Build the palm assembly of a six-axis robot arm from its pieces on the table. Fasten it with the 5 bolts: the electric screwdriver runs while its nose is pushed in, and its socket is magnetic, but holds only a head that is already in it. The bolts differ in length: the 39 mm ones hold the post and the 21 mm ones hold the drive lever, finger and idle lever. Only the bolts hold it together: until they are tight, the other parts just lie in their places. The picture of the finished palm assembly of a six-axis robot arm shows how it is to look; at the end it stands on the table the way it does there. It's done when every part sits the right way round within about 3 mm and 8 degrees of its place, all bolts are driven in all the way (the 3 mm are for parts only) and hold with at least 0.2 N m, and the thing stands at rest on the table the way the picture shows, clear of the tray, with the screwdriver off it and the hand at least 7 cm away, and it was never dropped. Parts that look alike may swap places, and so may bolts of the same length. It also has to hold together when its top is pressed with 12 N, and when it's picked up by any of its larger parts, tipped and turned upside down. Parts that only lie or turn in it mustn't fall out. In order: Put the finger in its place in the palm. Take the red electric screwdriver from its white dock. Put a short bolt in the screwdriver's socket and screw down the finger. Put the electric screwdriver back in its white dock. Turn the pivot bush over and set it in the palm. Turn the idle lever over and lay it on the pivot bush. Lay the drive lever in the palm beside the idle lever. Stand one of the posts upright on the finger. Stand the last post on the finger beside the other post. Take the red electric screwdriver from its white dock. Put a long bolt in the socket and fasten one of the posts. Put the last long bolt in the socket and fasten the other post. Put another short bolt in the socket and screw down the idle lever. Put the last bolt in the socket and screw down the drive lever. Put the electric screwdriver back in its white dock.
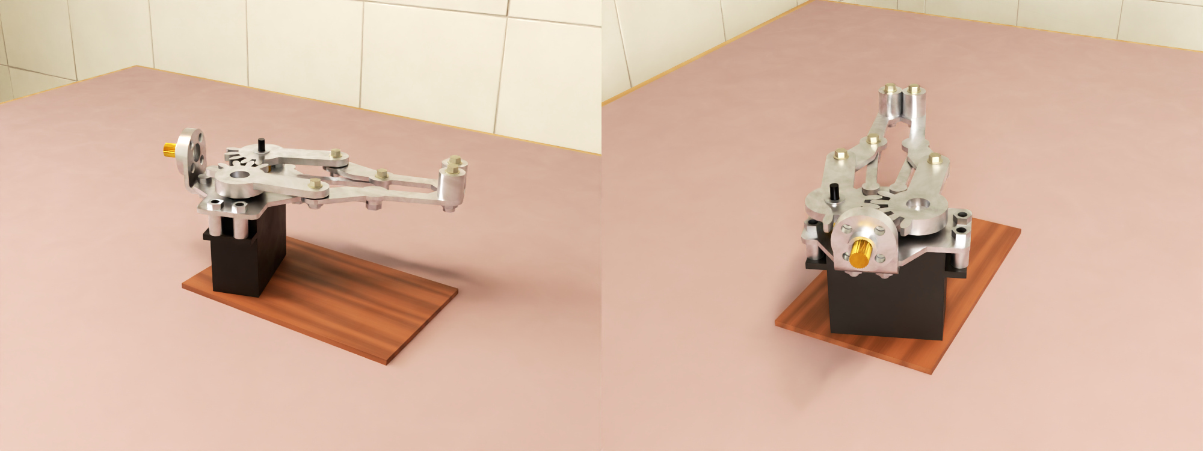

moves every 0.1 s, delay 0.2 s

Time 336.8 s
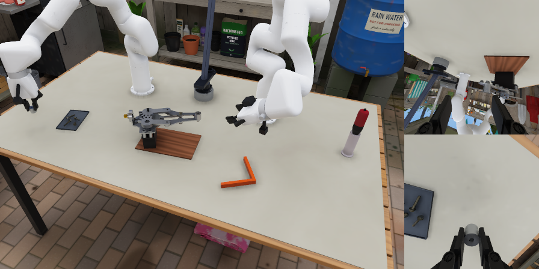C539 R316694539500600499401500485024e400585589 L539675499444559558446526420065e586578551

R542471495500501499500 L553492493498495478500
R543471494 L552491493497494479500
R542469493 L552491493497494479500
R543468492 L553491494496493479500
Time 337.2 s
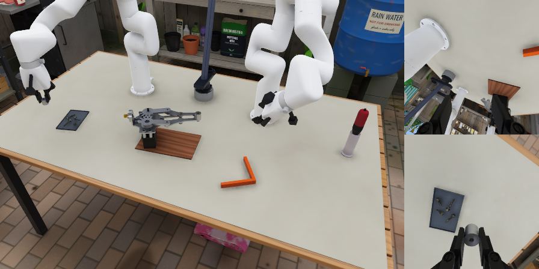C539 R334681538500600499401500487024e411578603 L563671496461576553464540416065e591579559

R541471495501501499500 L551490495496493480500
R544473494 L556489494495492479500
R544477494 L557490494495492478500
R549485493 L559490493494492479500
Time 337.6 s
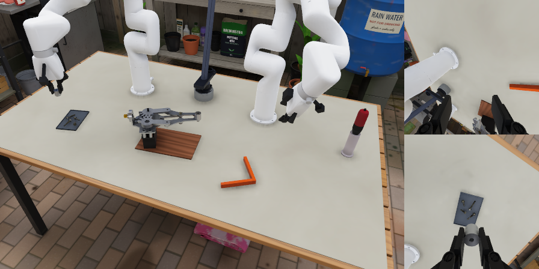C539 R353668535500600499401500487024e419577616 L586667493480587545487543411065e592580566

R551493493500501500500 L556492493493492480500
R551498493 L553493494491491482500
R551497492 L552493496490491483500
R552498492 L553492496489491482500
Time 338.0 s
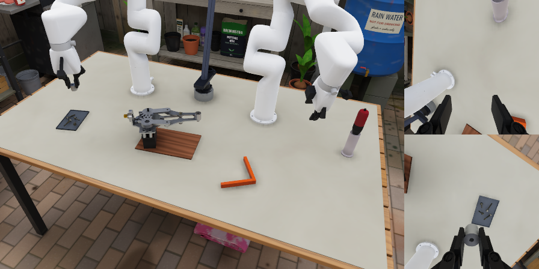C539 R374663532500600499401500488024e424578626 L610664490502594535511534407065e591581571

R550499493500501499500 L551492494489491482500
R552499494 L554490493489491482500
R553500494 L552490492490491483500
R552497495 L538492494492493488500
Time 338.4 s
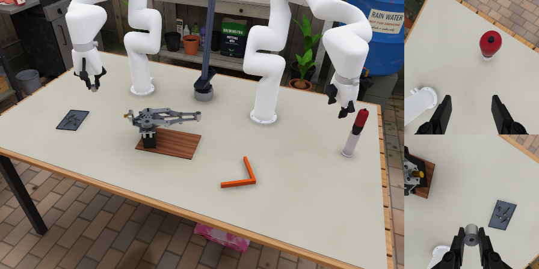C539 R397662529500600499401500489024e426579631 L633660488521595521531514406065e589582576

R552495496 L521495497496497493500
R551495495500501500500 L508497499
R552499494 L502499500499500498500
R551502495
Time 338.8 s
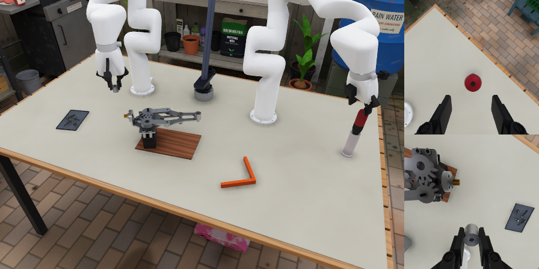C539 R419661527500600499401500490024e427579633 L647658486533593515540501408065e588581575

R549502495
R548504494500501499500
R548506493
R546508493
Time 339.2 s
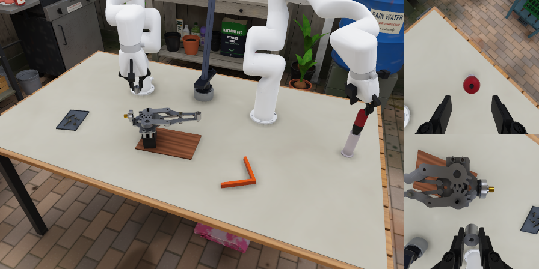C539 R442661525500600500400500491024e427578628 L647657487534593515540500408065e588582576

R549510493499500500500
R550510492
R550509491
R552509490500501499500
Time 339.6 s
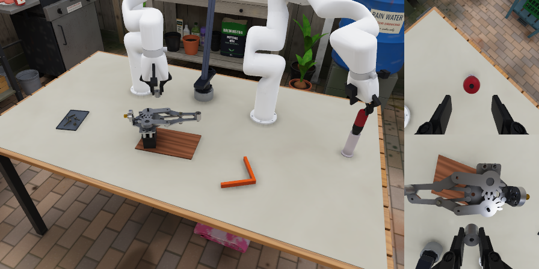C539 R462665522500600500400500492024e428577618 L647657487535593515540500408065e588582576

R553509492
R550509492
R543510493499500500500
R531514495
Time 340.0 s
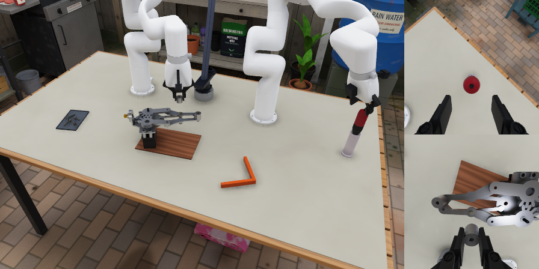C539 R485669519500600500400500493024e430578603 L647657487535593515540500408065e588582576

R517517499
R507514500
R502509502
hold
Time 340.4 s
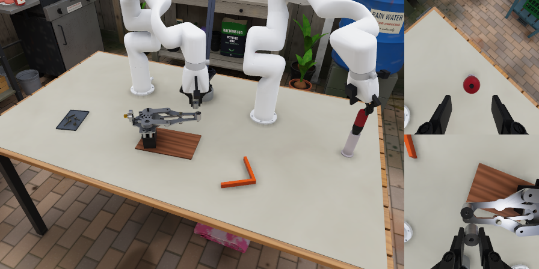C539 R497676517500600500400500493024e431580594 L647657487535593515540500408065e588582576

R499501500
hold
hold
hold
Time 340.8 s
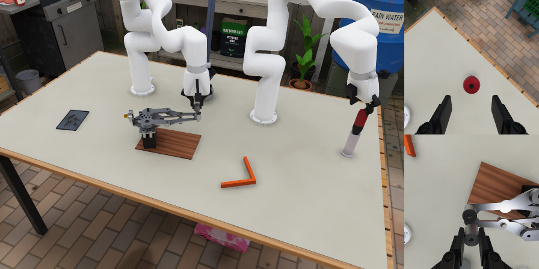C539 R497677517500600499400500493024e431580594 L647657487534593515540500408065e588582576

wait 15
R501501500
R502502499
R502504499
R502505498
R502505498
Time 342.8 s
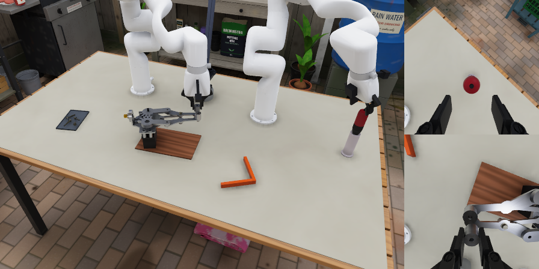C539 R498678517500600499400500493024e431580593 L647657487534593515540500408065e588582576

R501504498
R501504499
R500505499500501499500
R500504500
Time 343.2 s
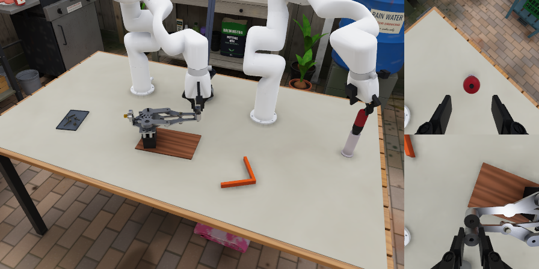C539 R498680516500600499400500493024e432581591 L647657487534593515540500408065e588582576

R500503500
R500503500
R500503500
R500502499
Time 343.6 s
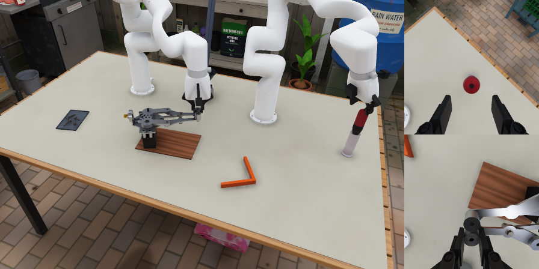C539 R498682516501600499400501493024e432581591 L647657487534593515540500408065e588582576

R500503500
R500500500
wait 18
R500500500500500500515
R500500500500500500511
hold
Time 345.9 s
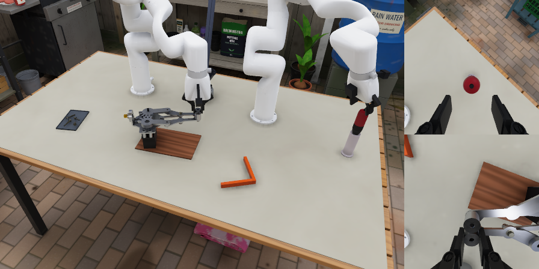C539 R498682516501600499400501493024e432581590 L647657487534593515540500408065e588582576

hold
hold
hold
R500499500
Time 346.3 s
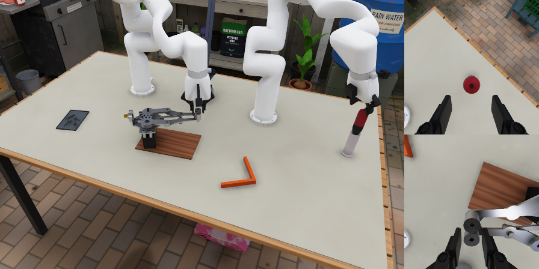C539 R498682516501600499400501493035e432581590 L647657487534593515540500408065e588582576

R500495500
R500490500
R500481500
R499474501
R500475500
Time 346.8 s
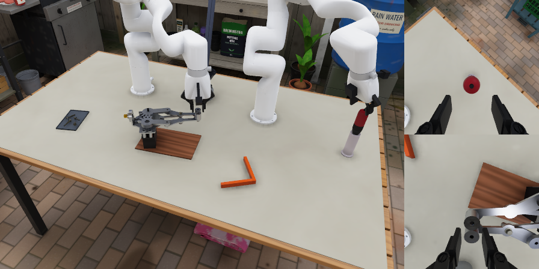C539 R498679516501600499400501493035e431581593 L647657487534593515540500408065e588582576

R500483501
R499493501
R500498500
hold
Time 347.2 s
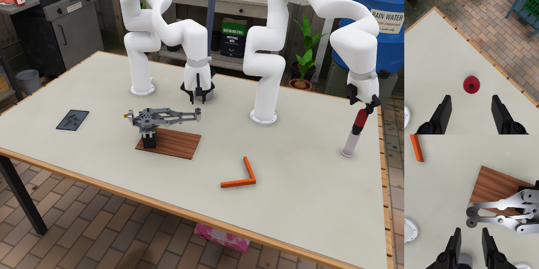C539 R498669516501600499400501493035e431580596 L647657487534593515540500408065e588582576

hold
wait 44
L501502500
L504510501
L508520503
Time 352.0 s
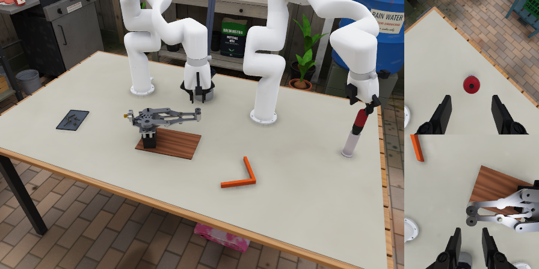C539 R498669516501600499400501493035e431580596 L647657487535593514540500408065e588581576

L511527504
L512529504
L511526504
L508521503
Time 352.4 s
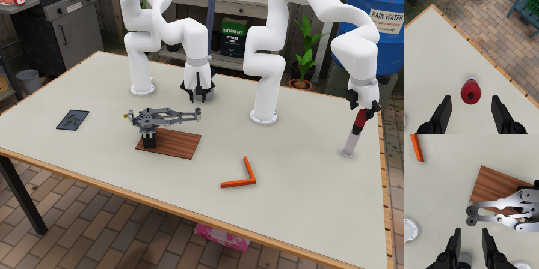C539 R498669516501600499400501493035e431580596 L651667488534593515540500408065e588580571

L504512502
L501506502
hold
hold
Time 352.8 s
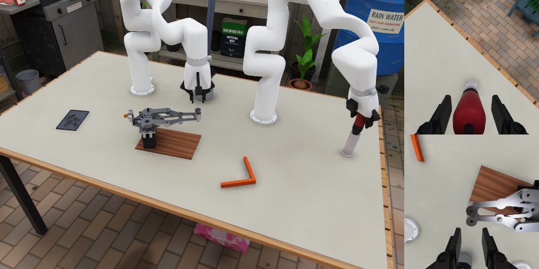C539 R498669516501600499400501493035e431580596 L653674489534593515540500408065e588580569

hold
L500500500
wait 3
L500500500500500500460
L500500500500500500460
L500500500500500500460
L500500500500500500460
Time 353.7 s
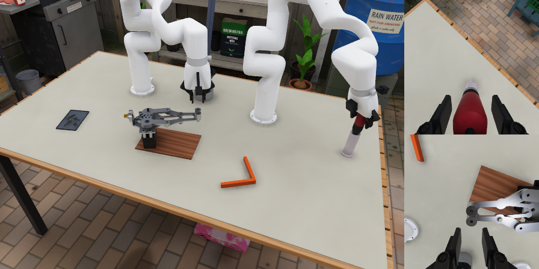C539 R498669516501600499400501493035e431580596 L654674489534593515540500408065e588580569

L500500500500500500460
L500500500500500500460
L500500500500500500490
L500500500500500500490
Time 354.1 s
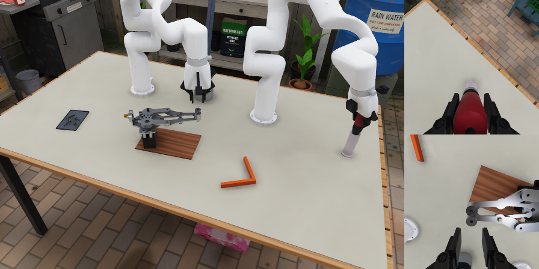C539 R498669516501600499400501493035e431580596 L654674489534593515540500408038e588580569

L500500500500500500490
hold
hold
hold
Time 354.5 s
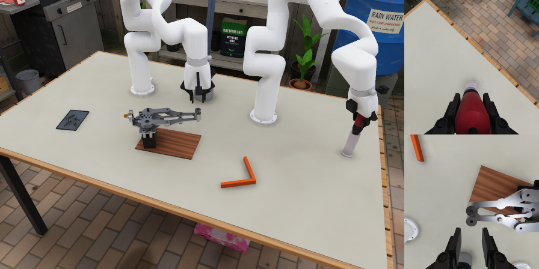C539 R498669516501600499400501493035e431580596 L653674489534593515540500408038e588580569

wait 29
R497500500500500500477
R487499502500501500500
R474499504500503500500
R460499506500505500500
R452500508501507500500
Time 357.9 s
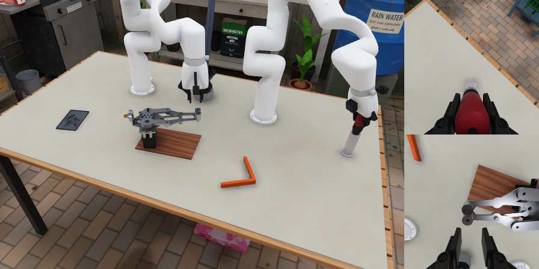C539 R492669517501600499400501496026e430579600 L653674489534593515540500408038e588580569

R448501508500507500500
R448503509500506500500
R449503509501507500500
R451501510501507500500
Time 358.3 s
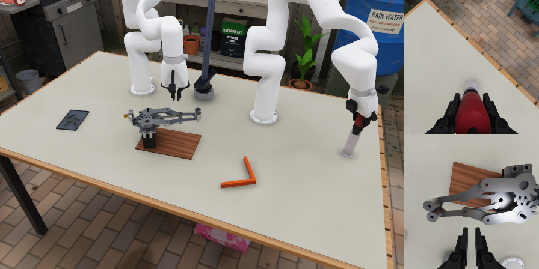C539 R470670521501600499400501505012e428577615 L654674489534593515540500408038e588580569

R451500511500507501500
R448499512500507501500
R449499512501506500500
R451498512501506500500
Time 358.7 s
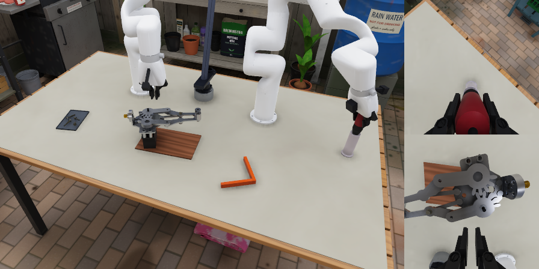C539 R448670525501600499401501516012e428578626 L653674489534593515540500408038e588580569

R450498513500507501500
R452498512500507501500
R451499510501507500500
R449499510501507500500
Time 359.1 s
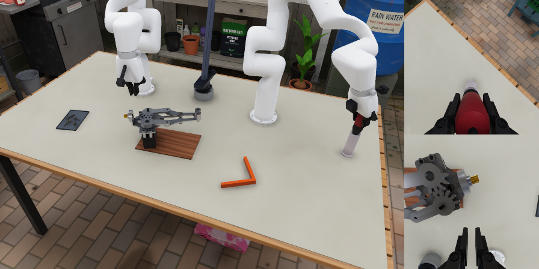C539 R427669531501600499403501526012e428580634 L654674489534593515540500408038e588580569

R452500511500506501500
R451501511500507501500
R451502510500507501500
R451506510500507501500
